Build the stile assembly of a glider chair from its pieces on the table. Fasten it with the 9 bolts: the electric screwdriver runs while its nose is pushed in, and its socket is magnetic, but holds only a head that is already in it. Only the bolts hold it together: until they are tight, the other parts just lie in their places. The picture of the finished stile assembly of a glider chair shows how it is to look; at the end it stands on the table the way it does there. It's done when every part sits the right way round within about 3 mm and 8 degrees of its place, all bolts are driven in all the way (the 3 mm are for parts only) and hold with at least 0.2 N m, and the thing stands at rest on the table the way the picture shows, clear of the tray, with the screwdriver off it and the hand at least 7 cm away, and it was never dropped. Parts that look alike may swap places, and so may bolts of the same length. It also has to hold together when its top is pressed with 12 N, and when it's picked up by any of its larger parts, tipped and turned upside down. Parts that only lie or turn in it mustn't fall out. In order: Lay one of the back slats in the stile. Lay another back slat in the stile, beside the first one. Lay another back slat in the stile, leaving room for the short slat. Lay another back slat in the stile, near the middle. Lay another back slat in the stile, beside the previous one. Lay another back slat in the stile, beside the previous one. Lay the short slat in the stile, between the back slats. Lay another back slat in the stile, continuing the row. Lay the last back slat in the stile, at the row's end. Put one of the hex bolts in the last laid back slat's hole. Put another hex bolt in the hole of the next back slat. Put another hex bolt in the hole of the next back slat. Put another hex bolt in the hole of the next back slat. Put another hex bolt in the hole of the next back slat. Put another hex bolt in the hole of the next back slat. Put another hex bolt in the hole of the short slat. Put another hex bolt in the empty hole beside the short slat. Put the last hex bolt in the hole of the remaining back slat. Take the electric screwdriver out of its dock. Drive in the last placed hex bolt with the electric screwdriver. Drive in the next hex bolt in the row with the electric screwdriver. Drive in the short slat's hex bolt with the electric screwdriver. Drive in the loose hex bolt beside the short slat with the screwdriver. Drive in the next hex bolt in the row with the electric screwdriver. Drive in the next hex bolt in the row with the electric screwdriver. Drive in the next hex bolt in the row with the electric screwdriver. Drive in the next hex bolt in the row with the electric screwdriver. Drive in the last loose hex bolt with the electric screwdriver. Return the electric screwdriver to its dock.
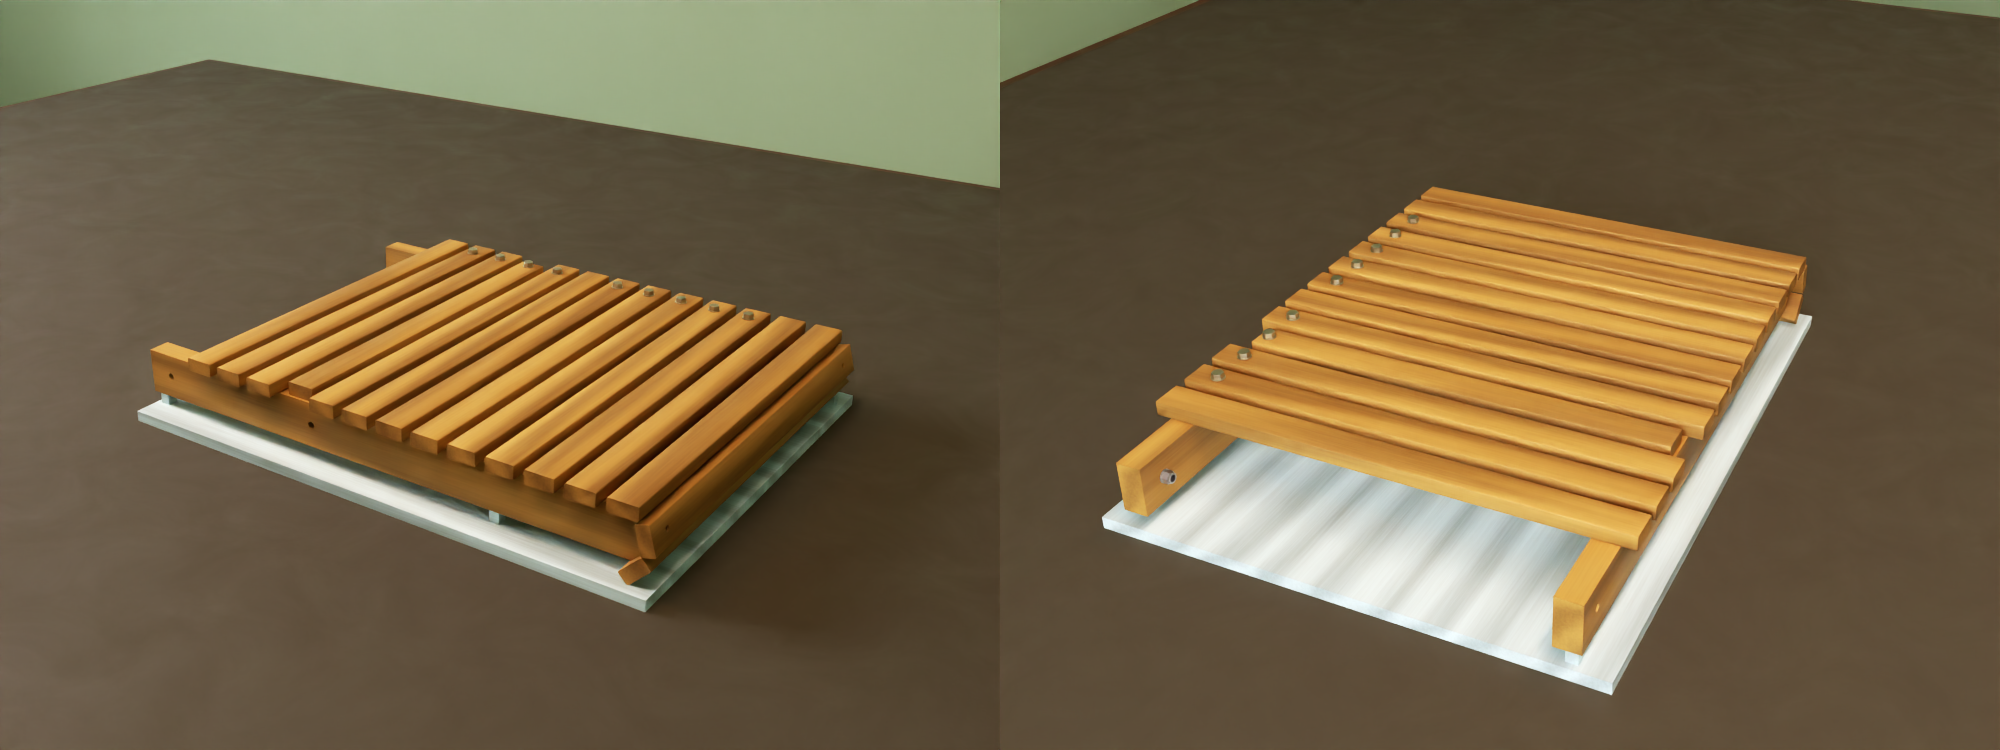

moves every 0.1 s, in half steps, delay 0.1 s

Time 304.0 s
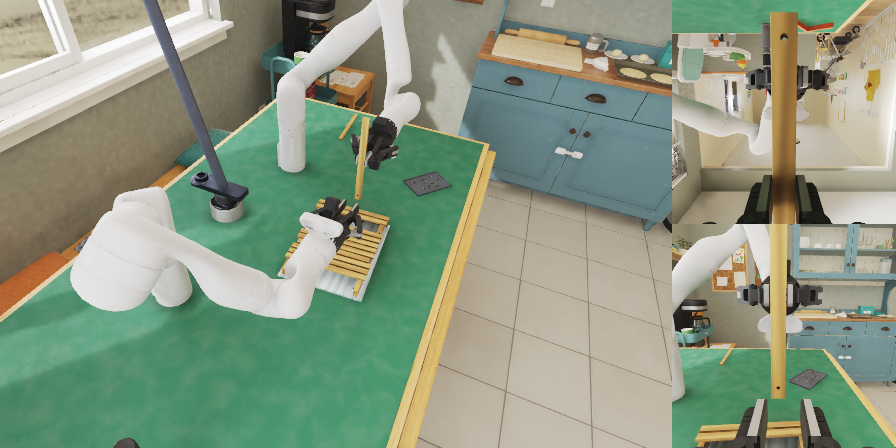C542 R516664437541506591591499459024e439601333 L523643458460500409591500460015e544579574

Re532464541
Re533466543
Re534468545
Re534470545
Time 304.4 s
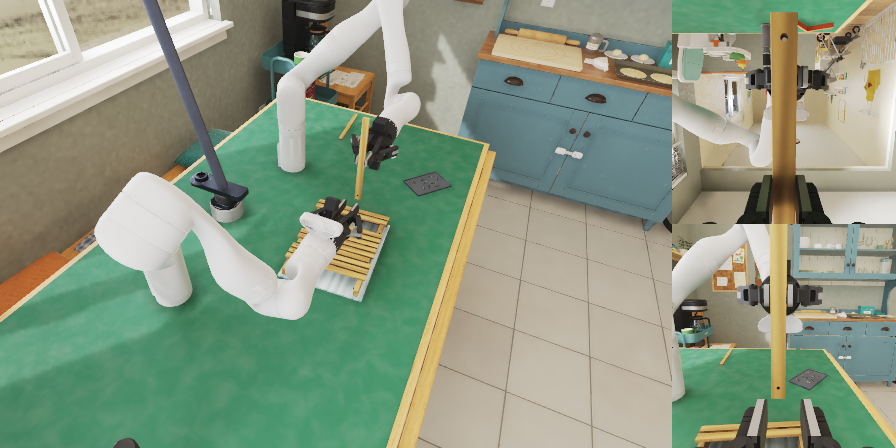C542 R516664437541506591591499459024e446593342 L523643458460500409591500460015e544579574

Re534474547
Re534478547
Re534480547
Re526486537
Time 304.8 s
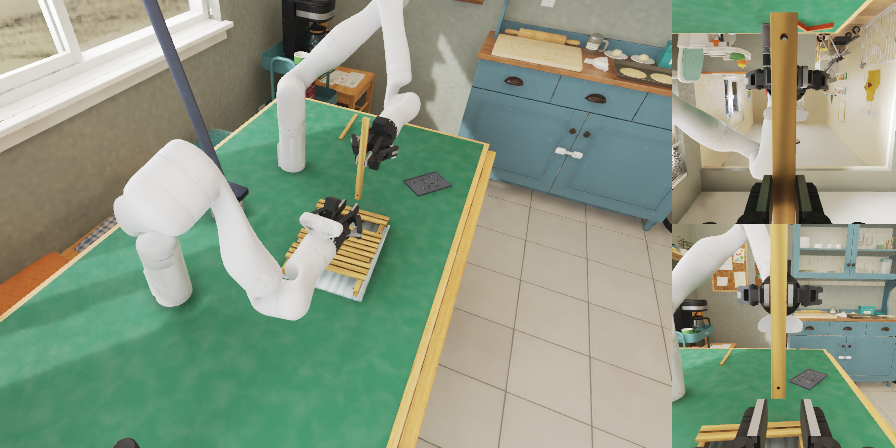C542 R516664437541506591591499459024e452587351 L523643458460500409591500460015e544579574

hold
hold
hold
hold
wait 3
